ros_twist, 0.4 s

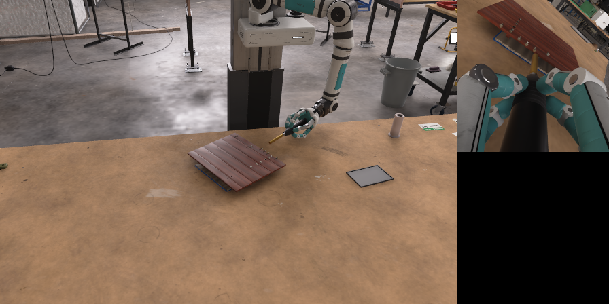R 436 59 67, 52 -84 -18, -84 -45 -30, 26, tips 0 -22 145, 18 -6 144, 11 16 144, -13 18 145, -23 -7 145. Base. Camera 1743 -397 864, -82 11 -56, 14 99 0

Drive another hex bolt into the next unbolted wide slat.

twist: {linear: {x: 0.012, y: -0.019, z: -0.009}, angular: {x: 0.00, y: 0.00, z: 0.00}}
gripper: {position: 0.012}
thumb: {thumb_x: 0.000, thumb_y: 0.000, thumb_z: -0.001}
index: {index_x: 0.002, index_y: 0.000, index_z: 0.003}
middle: {middle_x: 0.000, middle_y: 0.000, middle_z: 0.000}
ring: {ring_x: 0.000, ring_y: 0.000, ring_z: 0.000}
little: {little_x: 0.000, little_y: 0.000, little_z: 0.000}
cmd_vel: {linear: {x: 0.000, y: 0.000}, angular: {z: 0.000}}
